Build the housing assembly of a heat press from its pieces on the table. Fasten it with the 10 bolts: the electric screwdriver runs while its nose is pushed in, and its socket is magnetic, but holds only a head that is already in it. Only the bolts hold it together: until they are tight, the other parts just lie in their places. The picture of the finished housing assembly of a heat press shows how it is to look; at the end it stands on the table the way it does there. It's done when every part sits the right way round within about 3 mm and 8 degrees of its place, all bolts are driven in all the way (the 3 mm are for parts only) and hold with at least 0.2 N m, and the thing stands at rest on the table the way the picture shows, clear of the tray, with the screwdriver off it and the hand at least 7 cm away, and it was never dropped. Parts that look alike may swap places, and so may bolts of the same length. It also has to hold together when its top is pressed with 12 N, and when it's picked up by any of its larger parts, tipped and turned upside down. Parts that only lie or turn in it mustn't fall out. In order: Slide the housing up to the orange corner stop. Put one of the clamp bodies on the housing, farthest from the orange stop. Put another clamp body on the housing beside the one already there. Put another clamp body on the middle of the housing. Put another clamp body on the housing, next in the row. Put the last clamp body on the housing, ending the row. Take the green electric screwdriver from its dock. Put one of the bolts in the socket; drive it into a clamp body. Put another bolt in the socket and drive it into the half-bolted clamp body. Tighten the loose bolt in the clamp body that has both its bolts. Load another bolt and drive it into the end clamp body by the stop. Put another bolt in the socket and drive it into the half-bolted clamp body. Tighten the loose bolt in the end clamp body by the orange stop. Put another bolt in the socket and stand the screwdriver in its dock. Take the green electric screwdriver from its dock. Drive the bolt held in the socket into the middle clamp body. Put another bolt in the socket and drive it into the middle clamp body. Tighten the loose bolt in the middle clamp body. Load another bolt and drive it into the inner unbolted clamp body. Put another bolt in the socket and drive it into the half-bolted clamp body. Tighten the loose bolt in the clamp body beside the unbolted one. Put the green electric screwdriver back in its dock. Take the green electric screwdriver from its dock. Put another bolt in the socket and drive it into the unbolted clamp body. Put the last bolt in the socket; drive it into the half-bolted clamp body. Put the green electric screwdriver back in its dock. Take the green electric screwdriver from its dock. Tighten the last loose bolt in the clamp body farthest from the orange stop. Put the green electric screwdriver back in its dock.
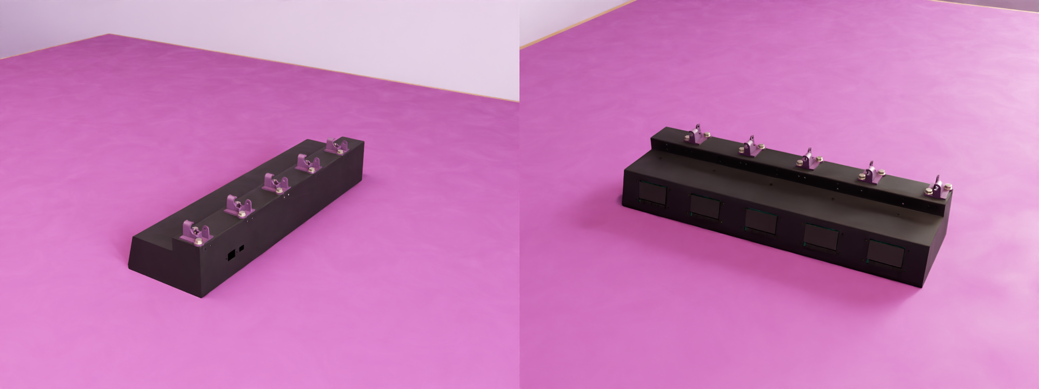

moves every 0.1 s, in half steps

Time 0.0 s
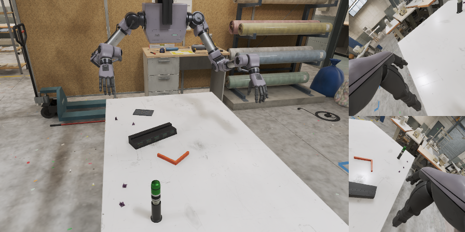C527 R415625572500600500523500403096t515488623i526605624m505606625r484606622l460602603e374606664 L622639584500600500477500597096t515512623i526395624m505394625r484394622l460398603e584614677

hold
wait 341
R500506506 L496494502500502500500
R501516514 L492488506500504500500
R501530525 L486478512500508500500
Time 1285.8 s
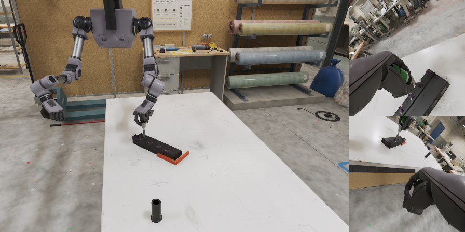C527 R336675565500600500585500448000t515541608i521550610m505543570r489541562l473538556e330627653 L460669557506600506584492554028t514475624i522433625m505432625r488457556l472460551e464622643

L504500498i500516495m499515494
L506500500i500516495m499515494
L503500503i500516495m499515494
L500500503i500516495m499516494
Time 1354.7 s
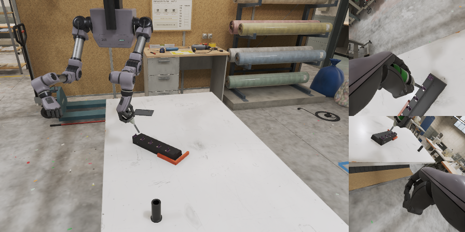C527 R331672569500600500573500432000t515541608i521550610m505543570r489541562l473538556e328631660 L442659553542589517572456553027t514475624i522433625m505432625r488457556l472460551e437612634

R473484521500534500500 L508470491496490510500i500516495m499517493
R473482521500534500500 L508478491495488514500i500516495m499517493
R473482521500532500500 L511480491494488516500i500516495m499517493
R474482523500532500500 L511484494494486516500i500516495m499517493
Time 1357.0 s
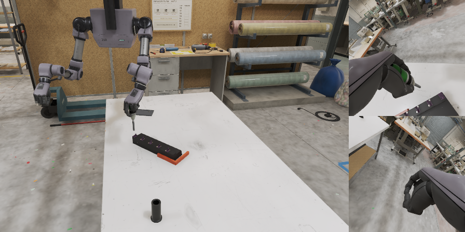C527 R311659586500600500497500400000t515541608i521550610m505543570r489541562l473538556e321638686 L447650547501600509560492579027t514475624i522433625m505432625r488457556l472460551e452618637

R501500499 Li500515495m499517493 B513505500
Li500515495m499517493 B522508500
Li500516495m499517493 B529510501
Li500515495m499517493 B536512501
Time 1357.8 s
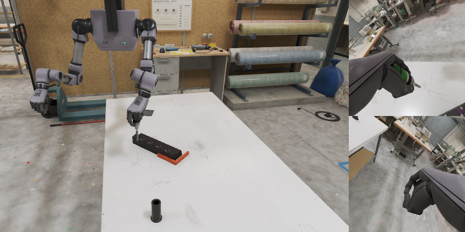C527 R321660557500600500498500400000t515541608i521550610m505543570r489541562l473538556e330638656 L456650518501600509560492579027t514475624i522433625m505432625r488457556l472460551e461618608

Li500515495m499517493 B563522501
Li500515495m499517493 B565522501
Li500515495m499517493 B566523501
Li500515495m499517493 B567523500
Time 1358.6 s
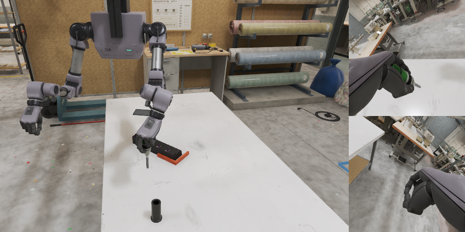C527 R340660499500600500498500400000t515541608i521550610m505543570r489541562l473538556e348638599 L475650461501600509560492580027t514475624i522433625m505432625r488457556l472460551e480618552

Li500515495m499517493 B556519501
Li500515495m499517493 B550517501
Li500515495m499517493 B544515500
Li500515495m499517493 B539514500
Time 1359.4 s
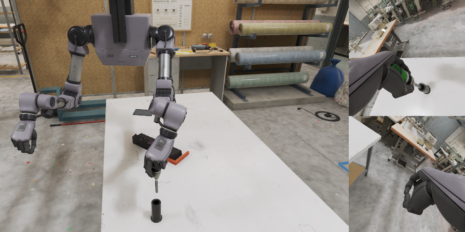C527 R351659465500600500498500400000t515541608i521550610m505543570r489541562l473538556e360638565 L487650427501600509560492580027t514475624i522433625m505432625r488457556l472460551e491618518

Li500515495m499517493
Li500515495m499517493
Li500515495m499517493
Li500515495m499517493
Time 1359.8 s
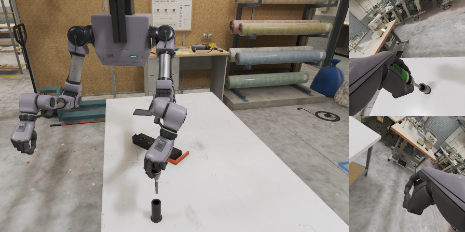C527 R351660464500600500498500400000t515541608i521550610m505543570r489541562l473538556e360638564 L487650427501600509560492580027t514475624i522433625m505432625r488457556l472460551e491618517

Li500515495m499517493
Li500515495m499517493
Li500515495m499517493
Li500515495m499517493
Li500515495m499517493
Li500515495m499517493
Li500515495m499517493
Li500515495m499517493
Li500515495m499517493
Li500515495m499517493
Li500515495m499517493
Li500515495m499517493
Li500515495m499517493
Li500515495m499517493
Li500515495m499517493
Li500515495m499517493
Li500515495m499517493
Li500515495m499517493
Li500515495m499517493
Li500515495m499517493
Li500515495m499517493
Li500515495m499517493
Li500515495m499517493
Li500515495m499517493
Li500515495m499517493
Li500515495m499517493
Li500515495m499517493
L500500500i500515495m499517493
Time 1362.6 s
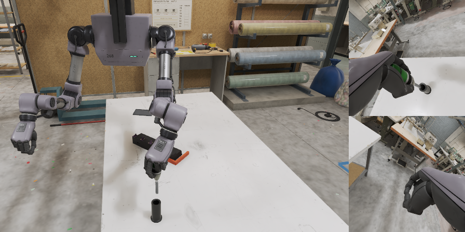C527 R351659464500600500498500400000t515541608i521550610m505543570r489541562l473538556e360638564 L487650427501600509560492580027t514475624i522433625m505432625r488457556l472460551e491618517

L500510497i500515495m499517493
L498522496i500515495m499517493
L497536494i500515495m499517493
L497548494i500515495m499517493
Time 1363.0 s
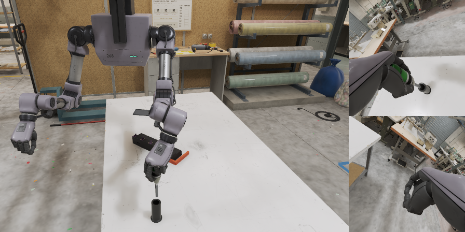C527 R351659464500600500498500400000t515541608i521550610m505543570r489541562l473538556e360638564 L487655426501600509560492580027t514475624i522433625m505432625r488457556l472460551e491618517

L498554496499500501500i500515495m499517493
L498552496i500515495m499517493
L500552500i500515495m499517493
L499548501i500515495m499517493
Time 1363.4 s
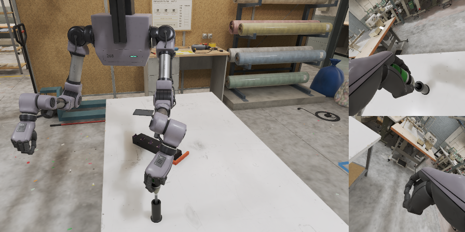C527 R351659464500600500498500400000t515541608i521550610m505543570r489541562l473538556e360638564 L486667425501600509560492580027t514475624i522433625m505432625r488457556l472460551e491619518

L499546501i500515495m499517493
L500540500i500515495m499517493
L501530499i500515495m499517493
L501518499i500515495m499517493
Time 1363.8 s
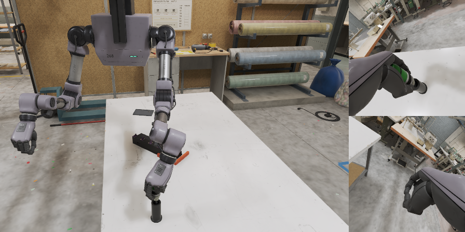C527 R351659464500600500498500400000t515541608i521550610m505543570r489541562l473538556e360638564 L486676426501600509560493580027t514475624i522433625m505432625r488457556l472460551e491619518

L501508499i500515495m499517493
Li500515495m499517493
Li500515495m499517493
Li500515495m499517493
Li500515495m499517493
Li500515495m499517493
Li500515495m499517493
Li500515495m499517493
Li500515495m499517493
Li500515495m499517493
Li500515495m499517493
Li500515495m499517493
Li500515495m499517493
Li500515495m499517493
Li500515495m499517493
Li500515495m499517493
Li500515495m499517493
Li500515495m499517493
L500500497i500515495m499517493
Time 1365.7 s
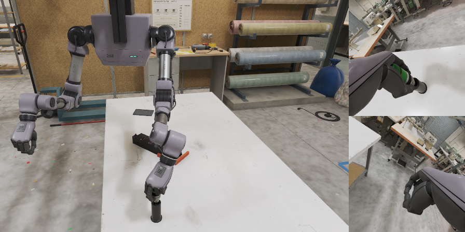C527 R351659464500600500498500400000t515541608i521550610m505543570r489541562l473538556e360638564 L486677426501600509560493580027t514475624i522433625m505432625r488457556l472460551e491619518

L500502497i500515495m499517493
L498504496i500515495m499517493
L499506499i500515495m499517493
L499504499i500515495m499517493
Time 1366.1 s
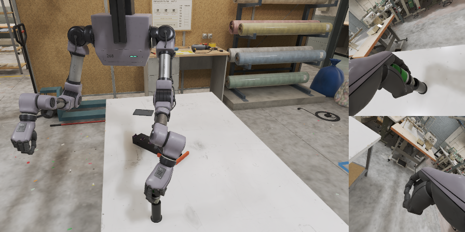C527 R351659464500600500498500400000t515541608i521550610m505543570r489541562l473538556e360638564 L486678425501600509560493580027t514475624i522433625m505432625r488457556l472460551e491618517

L500504500i500515495m499517493
L501504499i500515495m499517493
L501506499i500515495m499517493
L501506499i500515495m499517493
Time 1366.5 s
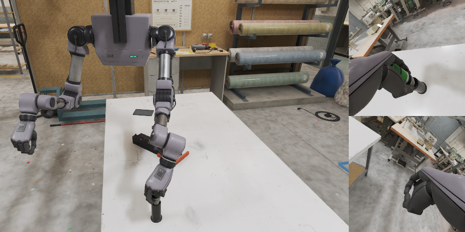C527 R351659464500600500498500400000t515541608i521550610m505543570r489541562l473538556e360638564 L486680425501600509560493580027t514475624i522433625m505432625r488457556l472460551e491618517

L500504497i500515495m499517493
L500504497i500515495m499517493
L500504497t502470489i500515495m499516493
L500496497i500515495m499516493
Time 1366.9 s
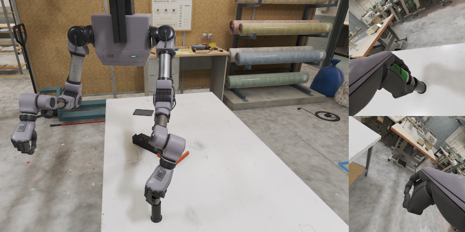C527 R351660464500600500498500400000t515541608i521550610m505543570r489541562l473538556e360638564 L486681425501600509560492580027t515475624i522434625m505432625r488457556l472460551e491617517

L500494497i500515495m499516493
Li500515495m499516493
Li500515495m499516493
Li500515495m499516493
Li500515495m499516493
Lt502469489i500516495m499517493
Li500516495m499517493
L500498497t501476492i500512496m499513495
Lt500492498i500504499m500505499
Lt500501500i500499500m500499500
hold
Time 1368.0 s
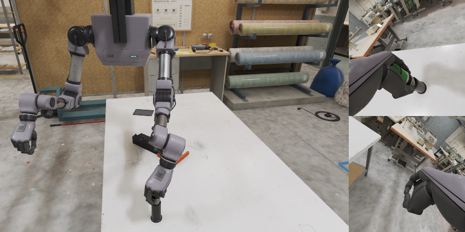C527 R351659464500600500498500400000t515541608i521550610m505543570r489541562l473538556e360638564 L486681425501600509560493580030t515477624i522433625m505431626r488457556l472460551e491618517

Li500499500
Lt499500500m500499500
Lt500502500i500498500m500497500
Lt500505499i501493499m500493499r500501502l500501502
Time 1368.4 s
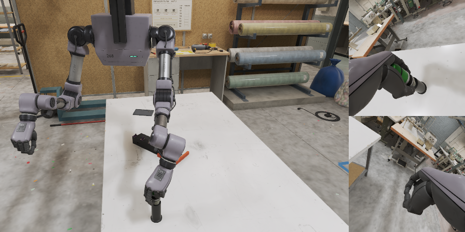C527 R351659464500600500498500400000t515541608i521550610m505543570r489541562l473538556e360638564 L486681425501600509560493580034t515479624i522431626m505429626r488457556l472460551e491618517

Lt500509499i501489499m500490499r500501505l500501504
Lt500510500i501489500m500490500r500501505l500501505
Lt500509500i501490500m500490500r500501506l500501505
Lm500495500r500501505l500501504
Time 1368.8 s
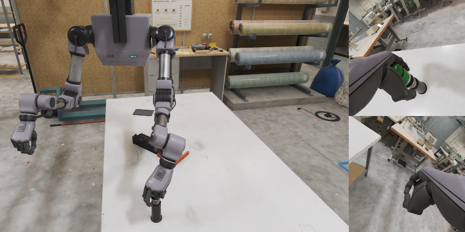C527 R351659464500600500498500400000t515541608i521550610m505543570r489541562l473538556e360638564 L486681425501600509560493580057t515489624i524418625m505417625r488459562l473461556e491618517

L500502500t500503500i500497500r500501504l500501503
Ll500501502
L500498500
L499492501l500500501
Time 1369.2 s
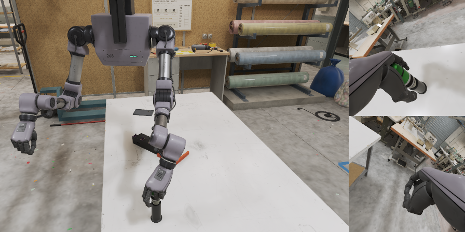C527 R351659464500600500498500400000t515541608i521550610m505543570r489541562l473538556e360638564 L486681425501600509560493580063t514492624i524415625m505415625r489460566l473463559e491618517

L499486501
L499476501
L499466499
L498448496
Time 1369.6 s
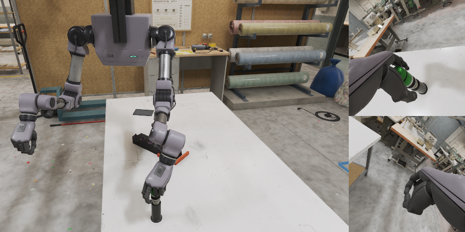C527 R351659464500600500498500400000t515541608i521550610m505543570r489541562l473538556e360638564 L486676425501600508560493580063t514492624i524415625m505415625r489460566l473462560e491618518

L500432497
L500422497
L500426500
L501432499
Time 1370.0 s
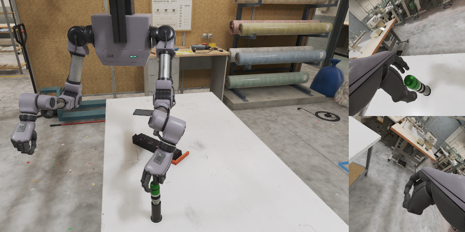C527 R351659464500600500498500400000t515541608i521550610m505543570r489541562l473538556e360638564 L486660425501600508560493580063t515492624i524415625m505415625r489460566l473462560e490618518

L503440500
L501456501
L499470501
L499486501
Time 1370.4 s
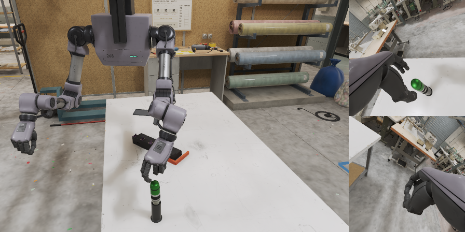C527 R351659464500600500498500400000t515541608i521550610m505543570r489541562l473538556e360638564 L486650425501600508560493580063t515492624i524415625m505415625r489460566l473462560e491617516

L500494500
L500500500
hold
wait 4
L503500500
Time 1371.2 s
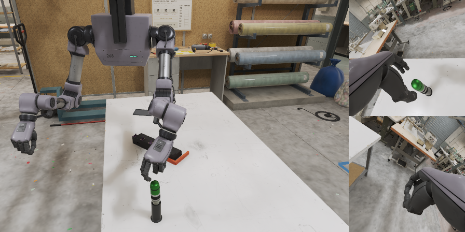C527 R351659464500600500498500400000t515541608i521550610m505543570r489541562l473538556e360638564 L486649425501600509560493580063t515492624i524415625m505415625r489460566l473462560e491617516

L510500501499500499500
L521500500496500499500
L531502498494500497500
L534500498494500497500
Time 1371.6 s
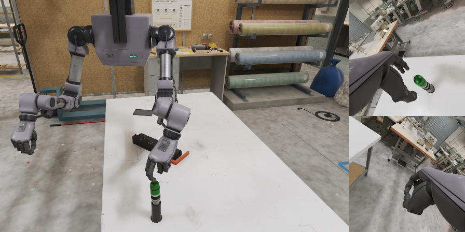C527 R351659464500600500498500400000t515541608i521550610m505543570r489541562l473538556e360638564 L491649425502600505560494580063t515492624i524415625m505415625r489460566l473462560e493617517

L528500499496500499500
L520500499
L510500501499500499500
hold
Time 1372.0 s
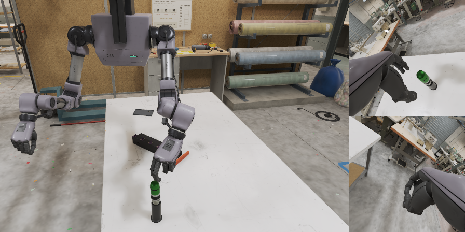C527 R351659464500600500498500400000t515541608i521550610m505543570r489541562l473538556e360638564 L494649425503600504560495580063t515492624i524415625m505415625r489460566l473462560e496618517

hold
L500502500
hold
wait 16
L490508499
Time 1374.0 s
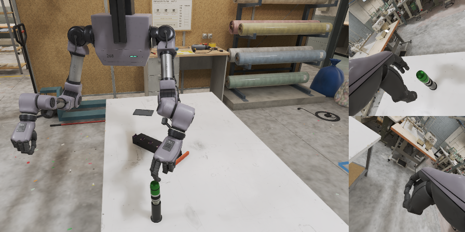C527 R351659464500600500498500400000t515541608i521550610m505543570r489541562l473538556e360638564 L494649425503600504560495580063t515492624i524415625m505415625r489460566l473462560e496618518

L480518498501500499500
L472536499503502497500
L467550497503502494500
L470558500
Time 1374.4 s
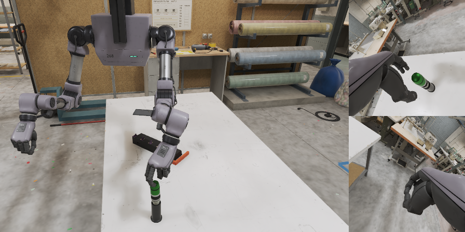C527 R351659464500600500498500400000t515541608i521550610m505543570r489541562l473538556e360638564 L489657424505600505560493579063t515492624i524415625m505415625r489460566l473462560e491618518

L477562501501500499500
L490562502501500499500
L500564503
L503560503
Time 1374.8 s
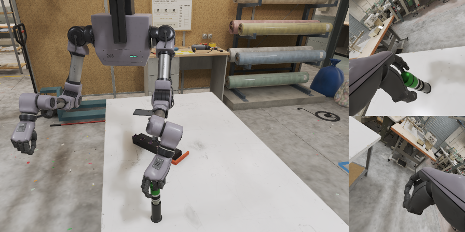C527 R351659464500600500498500400000t515541608i521550610m505543570r489541562l473538556e360638564 L486670425506600506560491579063t515492624i524415625m505415625r489460566l473462560e489619519

L503552503
L500536500
L500524500
L500512500
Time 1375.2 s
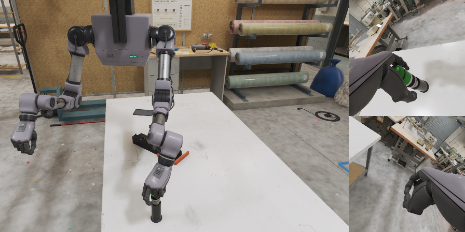C527 R351659464500600500498500400000t515541608i521550610m505543570r489541562l473538556e360638564 L486679425506600506560491579063t515492624i524415625m505415625r489460566l473462560e489619518

L500504500
hold
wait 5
L500502500
L500504500
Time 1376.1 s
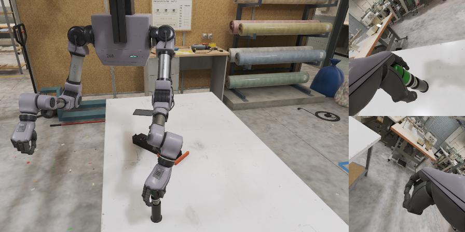C527 R351659464500600500498500400000t515541608i521550610m505543570r489541562l473538556e360638564 L486680425506600506560491579063t515492624i524415625m505415625r489460566l473462560e489619518

L500506500
L500506497
L501506499
L501504499
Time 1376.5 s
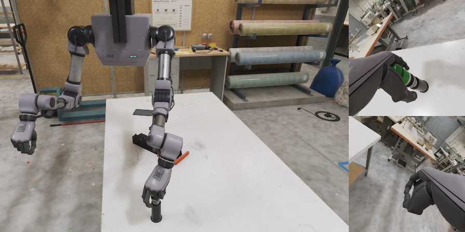C527 R351659464500600500498500400000t515541608i521550610m505543570r489541562l473538556e360638564 L486681425506600506560491579063t515492624i524415625m505415625r489460566l473462560e489618518

L500504500
L499504499
L500504500
L500506500
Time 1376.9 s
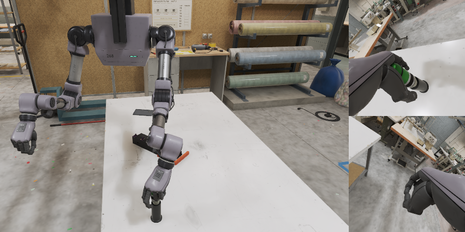C527 R351659464500600500498500400000t515541608i521550610m505543570r489541562l473538556e360638564 L486682424506600506560491579063t515492624i524415625m505415625r489460566l473462560e489618518

L500508503
L500508503
L500500503t501499500
hold
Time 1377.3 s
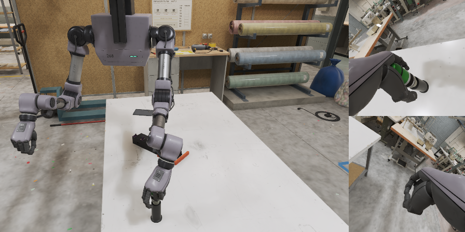C527 R351659464500600500498500400000t515541608i521550610m505543570r489541562l473538556e360638564 L486682424506600506560492579062t515492624i524415625m505415625r489460566l473462560e489618518

Lt501499501
hold
hold
hold
hold
hold
hold
Lt499500499
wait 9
Lt500500501
L501500501
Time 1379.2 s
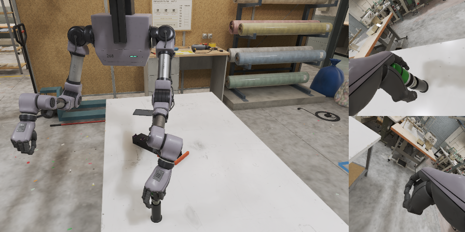C527 R351659464500600500498500400000t515541608i521550610m505543570r489541562l473538556e360638564 L486682425506600506560491579062t515492624i524415625m505415625r489460566l473462560e489618518

L502498504t500499500i500502500m500501500
Lt500501500i499505500m500504500
Li499508500m500508500
Li499510500m500510500
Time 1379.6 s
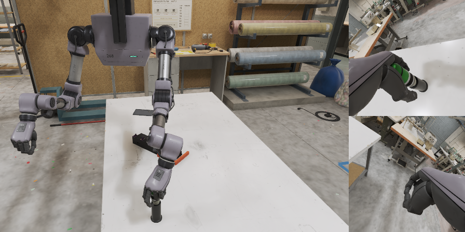C527 R351659464500600500498500400000t515541608i521550610m505543570r489541562l473538556e360638564 L486682425506600506560491579057t515493625i523421625m505420625r489460566l473462560e489619518

Li499511500m500511500
Li499511500m500511500
Lt501498500i500501500m500502500
Lt501483499i500504499m500504498r500500499l500500499
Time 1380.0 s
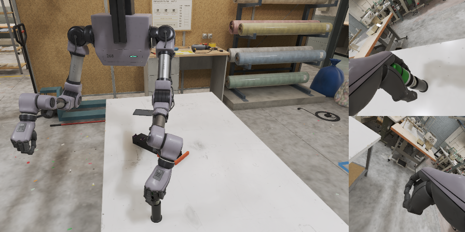C527 R351659464500600500498500400000t515541608i521550610m505543570r489541562l473538556e360638564 L486682425506600506560491579047t515492625i523429625m505430625r489460566l473462560e489619518

Lt502467494i499512496m500510495r500500497l500500497
Lt504456486i498521493m500519492
Lt503470490i498522493m500519492r500500497
Lt503467488i498527491m500524491r500500497l500500498
